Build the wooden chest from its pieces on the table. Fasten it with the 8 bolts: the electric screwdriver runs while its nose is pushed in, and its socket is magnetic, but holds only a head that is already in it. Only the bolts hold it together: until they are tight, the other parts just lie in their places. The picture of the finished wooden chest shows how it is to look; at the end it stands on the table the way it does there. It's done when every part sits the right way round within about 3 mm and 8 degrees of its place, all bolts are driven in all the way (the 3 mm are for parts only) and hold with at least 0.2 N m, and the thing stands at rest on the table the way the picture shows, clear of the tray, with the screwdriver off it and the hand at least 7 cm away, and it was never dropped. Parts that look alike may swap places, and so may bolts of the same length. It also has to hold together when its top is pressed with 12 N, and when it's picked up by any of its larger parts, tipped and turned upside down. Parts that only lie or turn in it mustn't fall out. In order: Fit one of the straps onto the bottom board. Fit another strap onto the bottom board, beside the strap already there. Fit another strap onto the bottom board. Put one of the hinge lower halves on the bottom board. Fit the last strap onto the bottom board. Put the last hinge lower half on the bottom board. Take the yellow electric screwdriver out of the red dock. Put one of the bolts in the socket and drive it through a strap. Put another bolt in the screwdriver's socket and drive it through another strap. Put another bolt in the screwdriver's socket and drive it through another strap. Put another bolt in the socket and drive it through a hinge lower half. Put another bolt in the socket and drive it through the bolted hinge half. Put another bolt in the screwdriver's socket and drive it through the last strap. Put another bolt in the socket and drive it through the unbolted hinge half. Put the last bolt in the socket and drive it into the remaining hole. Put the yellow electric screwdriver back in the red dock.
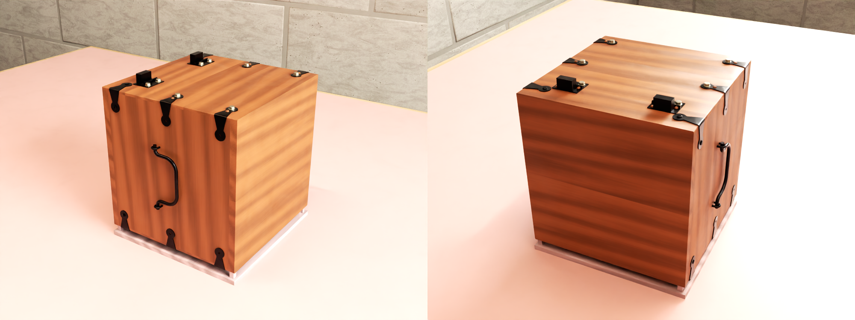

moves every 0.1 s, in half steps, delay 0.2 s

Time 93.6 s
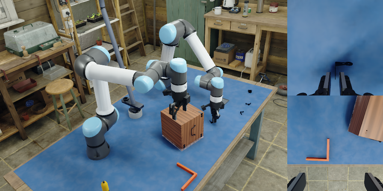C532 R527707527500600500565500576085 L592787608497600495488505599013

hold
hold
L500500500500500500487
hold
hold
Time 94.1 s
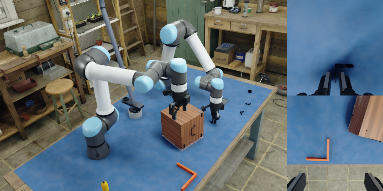C532 R527707527500600500565500576085 L592788608497600494488505599013

hold
hold
hold
hold
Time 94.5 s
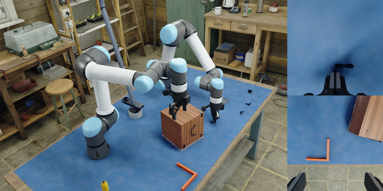C532 R527707527500600500565500576085 L592788608497600494488505599000

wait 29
L500496500
L500490500
L498476497497498502500
L493460490494496505500
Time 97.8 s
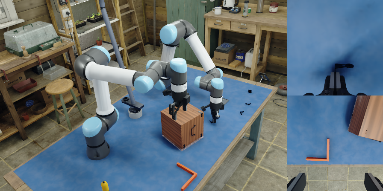C532 R527707527500600500565500576085 L592788608497600494488505599000

L484442479490492510500
L476426468485486514500
L470416460479480519500
L466412456477478523500
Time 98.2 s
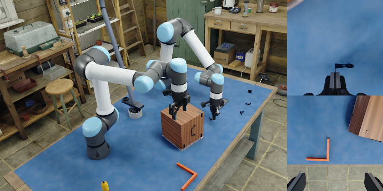C532 R527707527500600500565500576085 L590778605493599488482510598000

R504498505500500497500 L464408450475478524500
R510496513504500495460 L464406450475478527500
R523492530509498488460 L462408451476480528500
R535488549514498479460 L464408450476480528500
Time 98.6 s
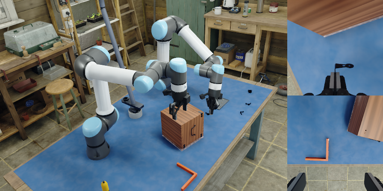C532 R528707527501600501565499576085 L582759595482594470465522591000

R547484565518498471464 L464408452478480530500
R557482577520496464500 L464406452477480533500
R562482584524496462500 L464404452477482533500
R564478587524496459500 L465406451479482531500
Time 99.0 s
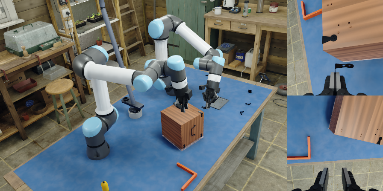C532 R536704539517598512562480576025 L574739585470582452446527580000

R559480581524496462500 L468412454480484530500
R551482569522496466500 L471424459482488529500
R541490554518498474500 L478442469487492523500
R529500538511500481500 L486464478491494514500
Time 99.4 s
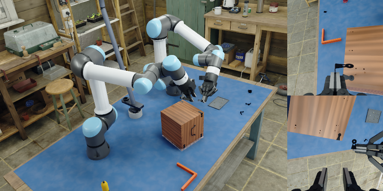C532 R549700556541587527551453572025 L567719575461567437431524568000

R524512525506500488500 L493482488494496509500
R521522517 L498494497
R518528514 L500498500498500501500
R517528512 L500500500
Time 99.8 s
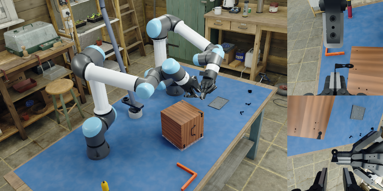C532 R555701564551580533545443569025 L564712571457559432426521564000

R516524508
R512518506
R506510505
hold
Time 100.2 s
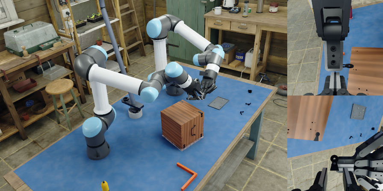C532 R559706566551579533545443569025 L564712571457559431426521564000

hold
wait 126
R499500498
R499502498500500500486
hold
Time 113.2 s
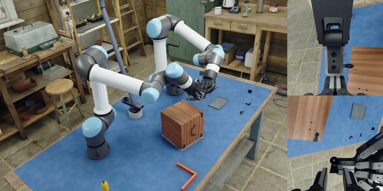C532 R559707566551579533544442569025 L564712571457559431426521564000

hold
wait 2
R498500501500500500496
hold
hold
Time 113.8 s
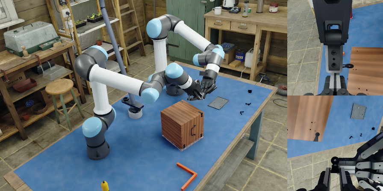C532 R559707566551579533544442569014 L564712571457559432426521564000

hold
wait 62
L500500500500500500514
L500500500500500500507
R500500500
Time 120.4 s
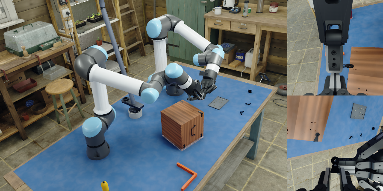C532 R559707566551579533544442569014 L564712571457559432426521564000

hold
hold
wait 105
R499502498 L502496503
R496504495 L506492508
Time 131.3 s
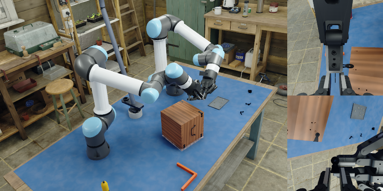C532 R559707566551579533544442569014 L564712571457559432426521564013

R493510490496502505500 L512484519
R489516486494506512500 L519480528500500500540
R484526482488512524500 L532484538502500499540
R478534481480518536500 L544498544506500498538
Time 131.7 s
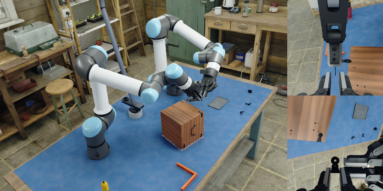C532 R558709565550581531547445569014 L566710574457559431426521564013

R475538481471524545500 L555516549509500496500
R474542482466528551500 L566536553511502494500
R477544487470526546500 L572548558512502493500
R483544491474520535500 L575552558512500493500
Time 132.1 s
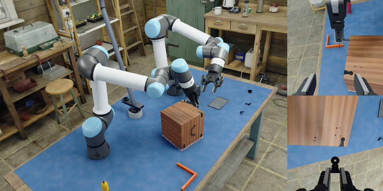C532 R553717561528595512569471567014 L576711584458562434427520565059

R486542495483512523500 L577554557512500493500
R492536499490506513500 L577554557515500493500
R496526501 L575556558515500493500
R498516501498502501500 L573556560514500492500
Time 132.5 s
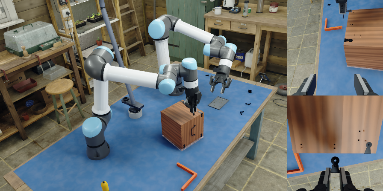C532 R549726559506600494580498560014 L593722596461569439428518567059

R498508501 L575556558514500492500
L575552556514500492500
L574552557514500492500
L575554558514500492500
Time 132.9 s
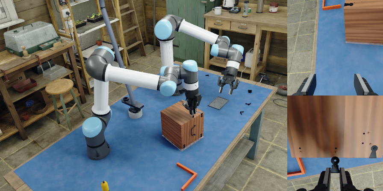C532 R549729559505600493581500559014 L609734609465576446429515568059

L575556556514500492500
L577556554514500492500
L577554557514500492500
L577554557514500492500
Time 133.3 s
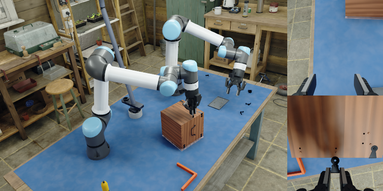C532 R549729559505600493581500559014 L625745622469583454429512570059

L578554559514500492500
L578556559514500492500
L577554557514500492500
L575554556514500492500
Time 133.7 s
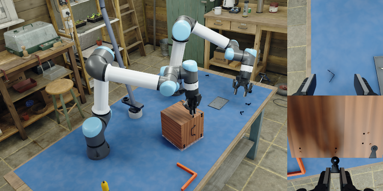C532 R549729559505600493581500559014 L641757634473588462430509571059

L577554557514500492500
L577552557513498490500
L571548554511498491500
L561542547510500493500
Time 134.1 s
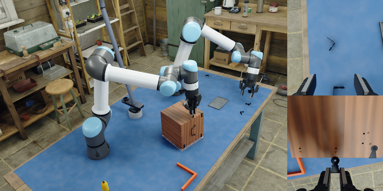C532 R549729559505600493581500559014 L658768647477593470431506572059

L543530533509500496500
L525518519
L510508507503500498500
L504504502
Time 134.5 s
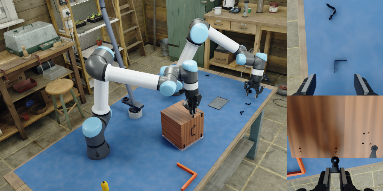C532 R549729559505600493581500559014 L669776656480595476431504572059

L502500499500500497500
hold
L500500500
hold
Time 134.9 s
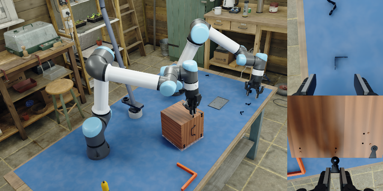C532 R549729559505600493581500559014 L670777656482595476431504572059

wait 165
R500506503
R501514504500498500500
R501524504
R500528503
R498528504
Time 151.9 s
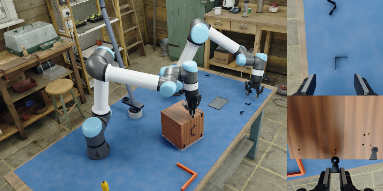C532 R549730560505600493581500559014 L670777656482595476431505572059

R500524503
R498518501
R498512501
hold
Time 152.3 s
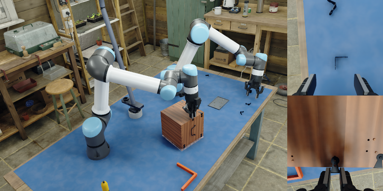C532 R549736560505600493580500559014 L670777656482595476431505572059

hold
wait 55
R502502499
R502504499500500500514
R500502500500500500508
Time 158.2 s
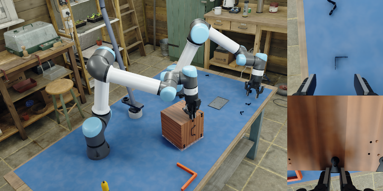C532 R549738561505600493580500559014 L670777656482595476431505572059

hold
R500500500
hold
hold
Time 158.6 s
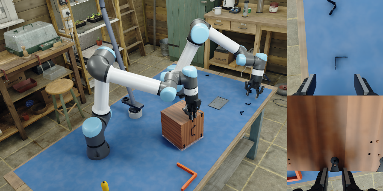C532 R549738560505600493580500559023 L670777656482595476431505572059

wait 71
R500498500
R500494500
R500492500
hold
R498500501500500500485
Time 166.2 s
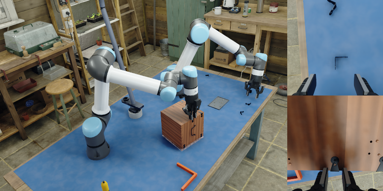C532 R549738560505600493580500559023 L670777656482595476431505572059

R497502502
R496500505
R496500505
R495500504
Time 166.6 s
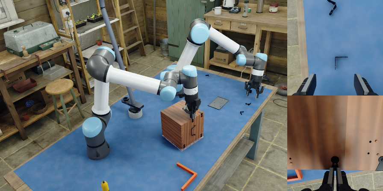C532 R549737561505600493580500559005 L670777656482595476431505572059

R495500504
R498500504
R500504503
R500506500
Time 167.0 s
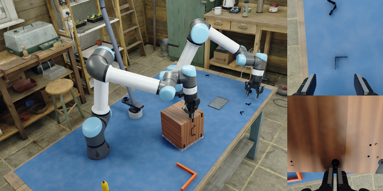C532 R548737562505600493580500559005 L670777656482595476431505572059

hold
R502502499
R500504500
hold
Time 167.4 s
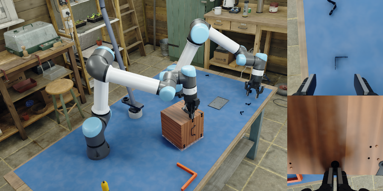C532 R548738562505600493580500559005 L670777656482595476431505572059

hold
R500500500
R500498500
R500494500
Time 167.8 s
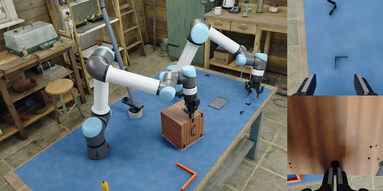C532 R548738562505600493580500559004 L670777656482595476431505572059

R500490500
R500490500500500500518
R500492500
hold
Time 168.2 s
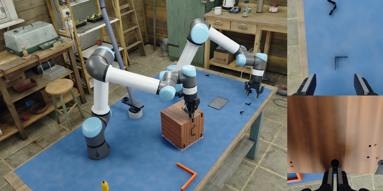C532 R548737562505600493580500559005 L670777656482595476431505572059

hold
hold
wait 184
L499504498500500500460
L498514497498500501460
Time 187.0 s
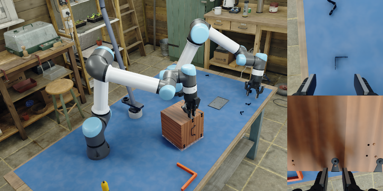C532 R548736562505600493580500559023 L670777656482595476431505572059

L496526495498500501462
L494536492498500501500
L493538490
L493534490
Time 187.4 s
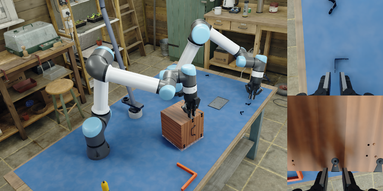C532 R548736562505600493580500559023 L669781656481595476431505572013

L494524492
L496516495
hold
L499502498
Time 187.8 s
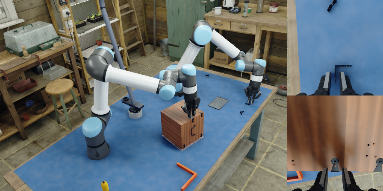C532 R548736562505600493580500559023 L668787654481595475431505572014

L500500500500498500486
hold
L500500500500500500500
hold
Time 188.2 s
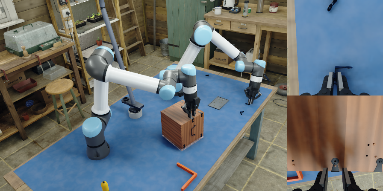C532 R548736562505600493580500559023 L668788654481595475430504571000

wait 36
L500498500
L500492500
L496482498498500501500
L485472494498500504500
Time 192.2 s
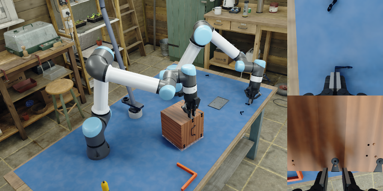C532 R548736562505600493580500559023 L668788654481595475430505572000

L469462486499502508500
L453452475498504514500
L438450469498502517500
L425450464496502521500
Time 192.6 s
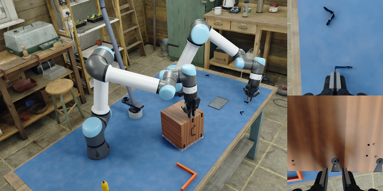C532 R548736562505600493580500559023 L663781651477594474431503572000

L416450459495504524500
L414448460495504524500
L417450460495504524500
L416452459494504525500
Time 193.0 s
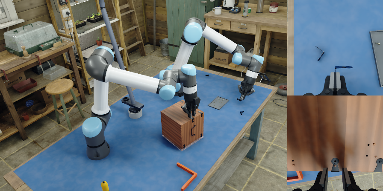C532 R548736562505600493580500559023 L646770643463589473432495574000

L416452459495504526500
L417452460495504526500
L417450460495504524500
L417450460495504524500
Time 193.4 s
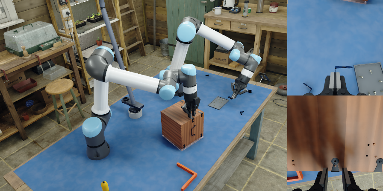C532 R548736562505600493580500559023 L628759635448580471436486575000

L414448460495504524500
L414450460495504526500
R500496500 L416448459495504526500
R500492500 L417448460495504526500
